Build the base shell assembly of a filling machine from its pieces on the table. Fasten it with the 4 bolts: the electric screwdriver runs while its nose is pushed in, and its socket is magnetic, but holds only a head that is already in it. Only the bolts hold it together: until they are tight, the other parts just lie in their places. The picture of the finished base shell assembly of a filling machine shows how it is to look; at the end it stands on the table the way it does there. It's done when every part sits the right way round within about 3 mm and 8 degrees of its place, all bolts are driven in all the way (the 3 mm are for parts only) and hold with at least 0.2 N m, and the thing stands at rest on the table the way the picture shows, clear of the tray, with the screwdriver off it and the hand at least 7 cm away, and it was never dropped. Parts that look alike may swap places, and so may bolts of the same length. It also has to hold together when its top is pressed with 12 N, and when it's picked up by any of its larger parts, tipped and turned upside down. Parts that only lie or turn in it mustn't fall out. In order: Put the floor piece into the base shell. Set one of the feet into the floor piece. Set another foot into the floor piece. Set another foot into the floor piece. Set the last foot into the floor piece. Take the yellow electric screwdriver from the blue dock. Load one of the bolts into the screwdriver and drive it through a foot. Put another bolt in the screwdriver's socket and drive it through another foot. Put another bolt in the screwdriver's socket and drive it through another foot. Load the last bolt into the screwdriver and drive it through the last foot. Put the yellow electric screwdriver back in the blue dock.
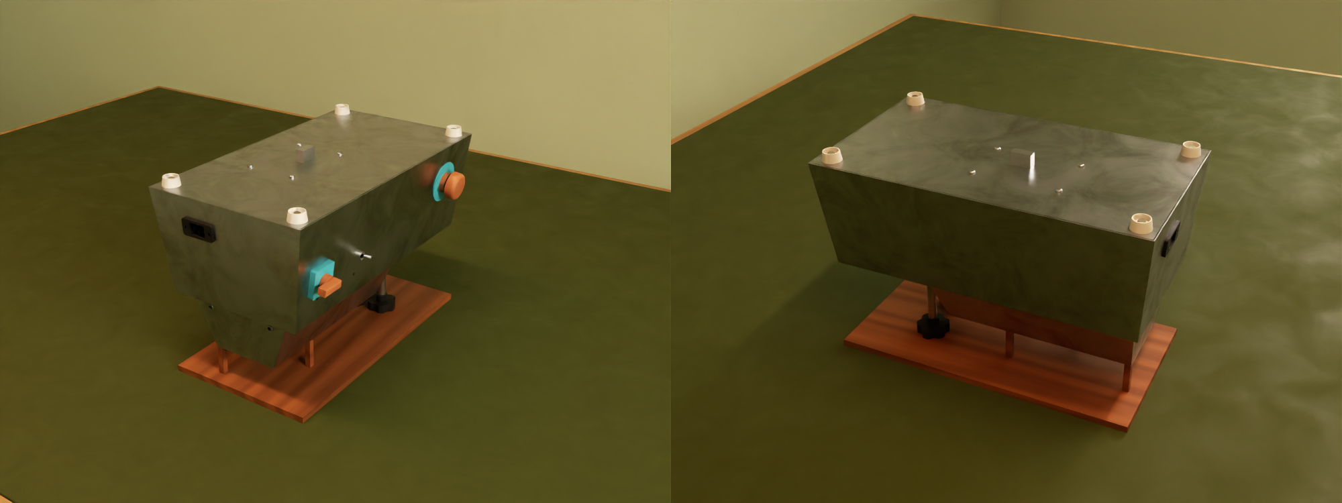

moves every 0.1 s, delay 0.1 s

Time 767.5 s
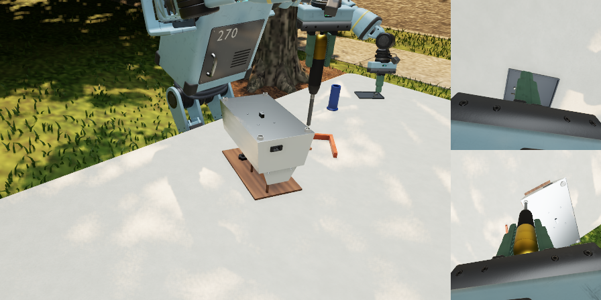C530 R553567459500600501401500489031e481532478 L672649632499597477400499500000e617560685

R501500500
R501500500
R500501501
R500501501
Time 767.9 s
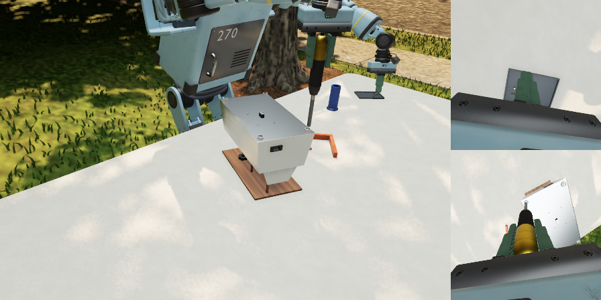C530 R553568459500600500401500489031e481533478 L672650632499597477400499500000e617560685

R500501501
R500499500
R500499500
hold
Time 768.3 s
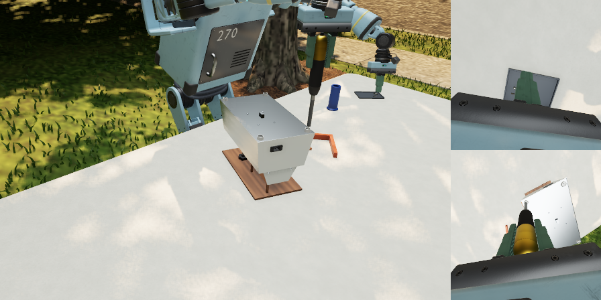C530 R554568459500600501401500489031e481533478 L672650632499597477400499500000e617560685

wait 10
R500498500
R500497500
hold
R499499501
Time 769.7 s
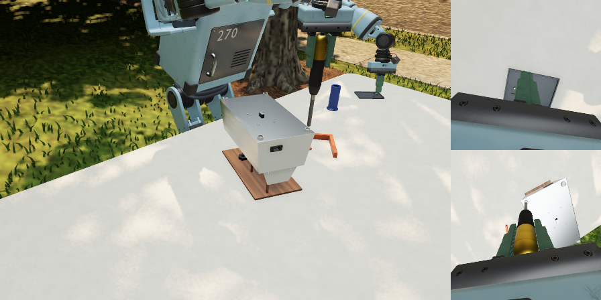C530 R554567459500600501401500489031e482532479 L672649632499597477400499500000e617560685

R499500501
R499501500
R500501500
hold
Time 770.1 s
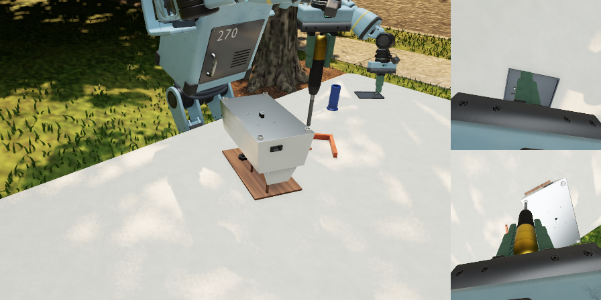C530 R553568459500600501401500489031e481533478 L672649632499597477400499500000e617560685

hold
R501500500
hold
R500500500
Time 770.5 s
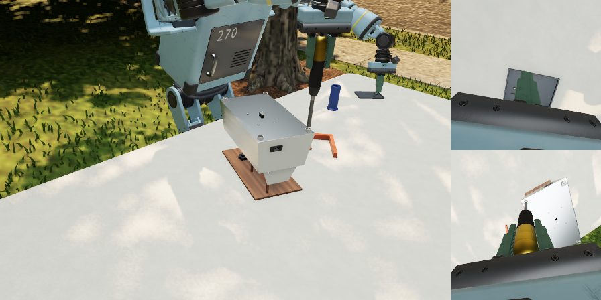C530 R554568459500600501401500489031e482533478 L672650632499597477400499500000e617560685

R500500500
R499501500
hold
R500500500
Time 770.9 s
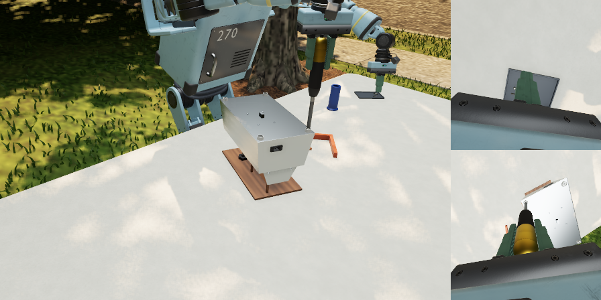C530 R553569459500600501401500489031e481533478 L672650632499597477400499500000e617560685

R500501500
hold
R500501500
R500501500
R500499500
hold
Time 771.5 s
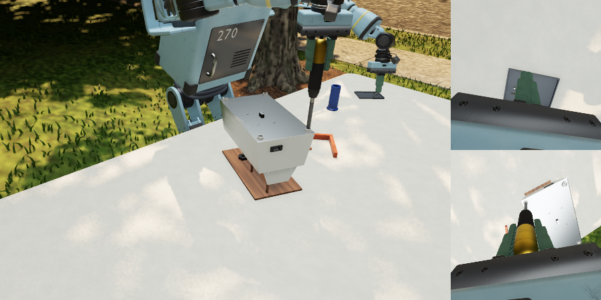C530 R553570459500600501401500489031e481534478 L672650632499597477400499500000e617560685

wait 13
R500500500
R500502500
R500505500
R500507500
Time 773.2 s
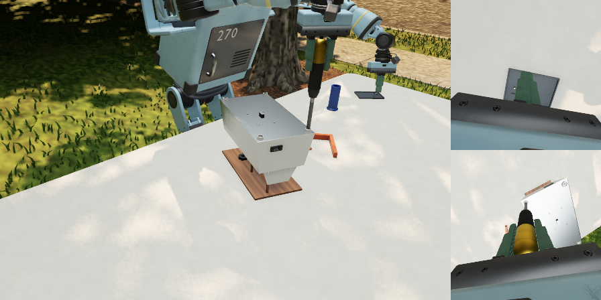C530 R553570459500600501401500489031e481534478 L672649632499597477400499500000e617560685

R500507500
hold
R500506500
R500507500
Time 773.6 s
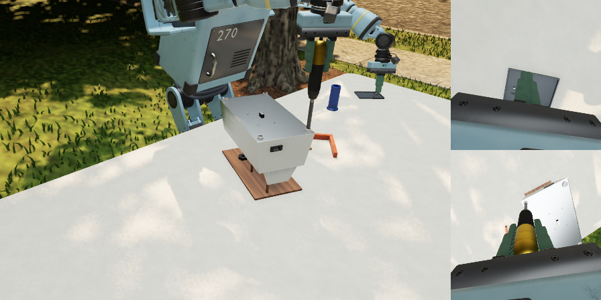C530 R553570459500600500401500489031e481534478 L672650632499597477400499500000e617560685

hold
R500507499
R500508499
hold
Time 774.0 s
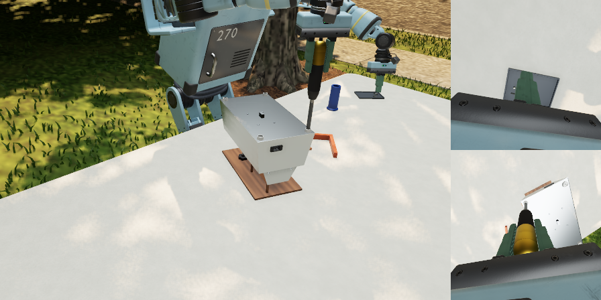C530 R553571459500600500401500489031e481535478 L672650632499597477400499500000e617560685

hold
hold
hold
R500508499
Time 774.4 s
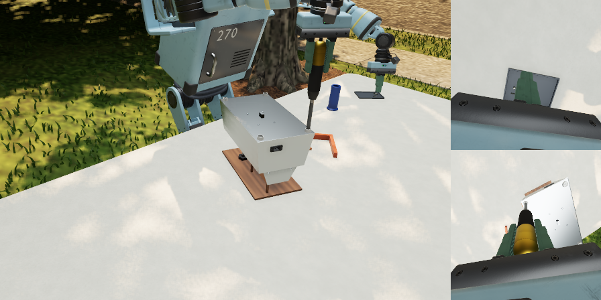C530 R553571459500600500401500489031e481535478 L672650632499597477400499500000e617560685

hold
hold
R500508500
hold
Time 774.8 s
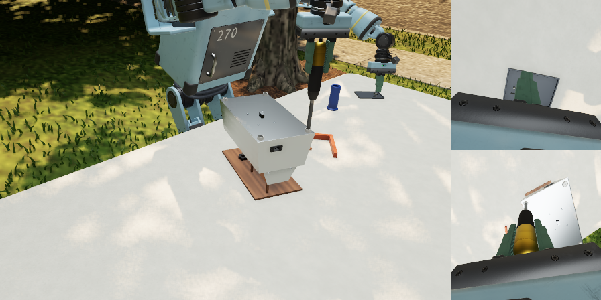C530 R553571459500600500401500489031e481535478 L672650632499597477400499500000e617560685

R500508499
hold
hold
R500508500
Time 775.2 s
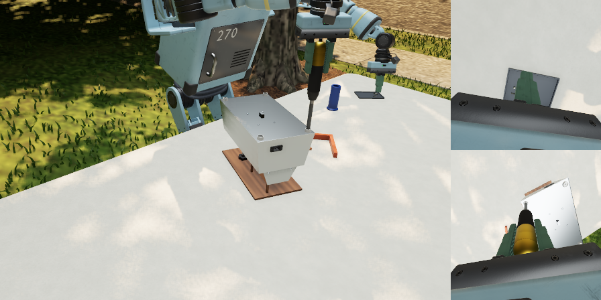C530 R553571459500600500401500489031e481535478 L672649632499597477400499500000e617560685

hold
R500508499
hold
R501509499
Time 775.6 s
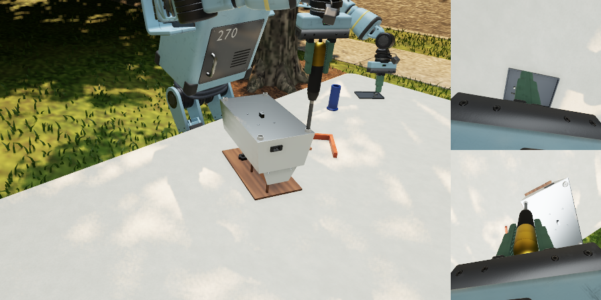C530 R553571459500600500401500489031e481535478 L672649632499597477400499500000e617560685

hold
R500508500
hold
R500508499
